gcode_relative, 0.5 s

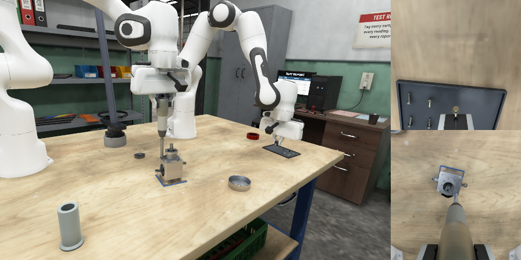R 400 -2 260, 0 0 -100, 0 -100 0, 37. L 504 571 49, 0 -7 -100, -100 2 0, 2. Camera 1004 -402 389, -71 64 -28, 66 75 5

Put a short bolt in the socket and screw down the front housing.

T1 G91 G1 X-0.3 Y-0.2 Z-1.2 A0.0 B0.0 C0.0 S0.0
T2 G91 G1 X-34.3 Y-85.4 Z46.9 A-18.1 B-0.1 C0.2 S0.0
